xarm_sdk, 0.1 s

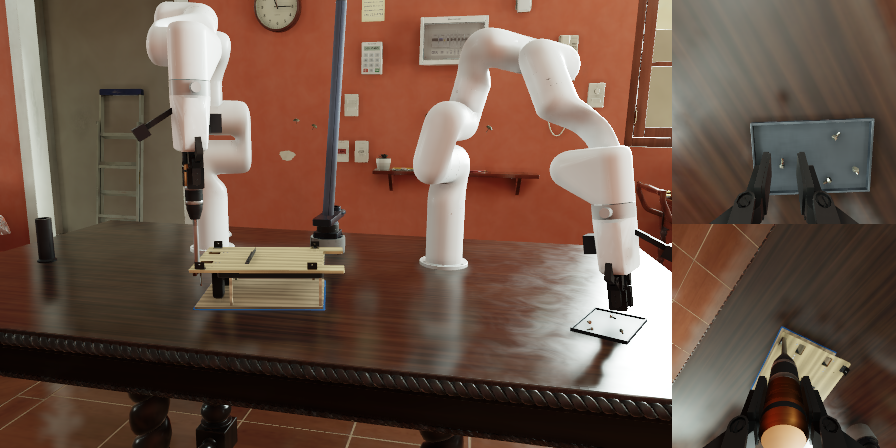R 523 -141 270, 1 0 -100, -77 -64 0, 34. L 403 671 53, 9 14 -99, 87 -50 0, 26. Camera 1505 368 386, -96 -22 -19, -22 97 1
right.set_servo_cartesian([522.6, -141.4, 270.0, -179.7, -0.4, -50.5])
right.set_gripper_position(325)
left.set_servo_cartesian([403.3, 671.3, 52.8, 179.7, -9.7, 60.1])
left.set_gripper_position(248)

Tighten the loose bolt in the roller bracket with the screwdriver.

right.set_servo_cartesian([522.4, -140.4, 284.0, -179.6, -0.4, -50.5])
right.set_gripper_position(227)
